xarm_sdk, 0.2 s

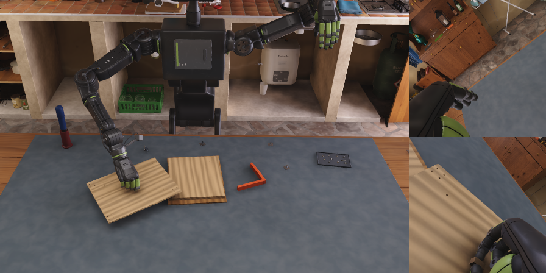R 549 -233 52, 1 1 -100, 83 56 1, 0, tips 18 36 107, 19 55 108, 7 45 63, -10 43 56, -22 42 51. L 358 470 616, 0 0 -100, -100 0 0, 96, tips 15 12 123, 21 -106 124, 4 -106 125, -13 -107 122, -28 -104 102. Base. Camera 1825 50 1201, -82 0 -57, 0 100 1
right.set_servo_cartesian([549.1, -233.4, 52.0, 179.1, -0.2, 123.7])
right.set_gripper_position(0)
right.move_thumb(18.2, 36.3, 106.8)
right.move_index(19.2, 54.5, 108.3)
right.move_middle(6.5, 44.7, 62.7)
right.move_ring(-9.7, 43.1, 55.8)
right.move_little(-21.9, 42.1, 50.9)
left.set_servo_cartesian([358.3, 469.8, 616.0, 179.8, 0.0, -89.9])
left.set_gripper_position(850)
left.move_thumb(15.1, 12.0, 123.1)
left.move_index(21.1, -105.6, 124.2)
left.move_middle(4.0, -106.2, 125.3)
left.move_ring(-12.6, -106.9, 121.5)
left.move_little(-28.1, -104.4, 102.2)
base.move(0.0, 0.0, 0.0)

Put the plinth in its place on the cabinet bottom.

right.set_servo_cartesian([538.8, -208.9, 62.0, 179.2, -0.2, 129.7])
right.set_gripper_position(2)
right.move_thumb(20.2, 53.9, 96.2)
right.move_index(22.8, 36.6, 92.4)
right.move_middle(6.5, 43.9, 63.3)
right.move_ring(-9.8, 43.3, 55.7)
right.move_little(-21.5, 42.0, 51.0)
left.set_servo_cartesian([358.1, 470.0, 616.0, 179.8, 0.0, -89.9])
base.move(-0.1, -0.2, 0.0)
